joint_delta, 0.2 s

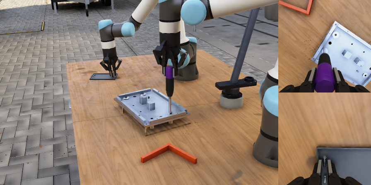R joints -34 8 132 136 91 77, 455 -535 793, -8 3 -100, 93 -36 -8, 9. L joints 29 -12 117 105 89 74, 329 111 996, -1 -2 -100, 71 -70 0, 31. Camera 708 1235 1393, -21 -90 -38, -97 24 -4

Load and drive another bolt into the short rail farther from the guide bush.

R500504500504500500501 L497501505507498497469
